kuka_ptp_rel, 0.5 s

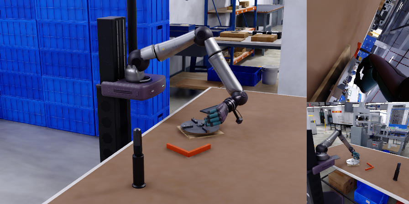R joints -16 69 -19 77 -44 82 62, 474 -155 54, -83 -44 -33, 48 -88 -3, 0, tips 18 40 106, 19 53 108, 7 43 71, -10 41 63, -21 40 57. Torso joints 632. Base. Camera 1057 -1810 682, -43 86 -29, 89 45 -1

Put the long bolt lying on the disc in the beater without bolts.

PTP_REL {A1 0.07, A2 0.66, A3 0.02, A4 -0.14, A5 0.10, A6 -0.34, A7 0.37}
GRIP(0.5)
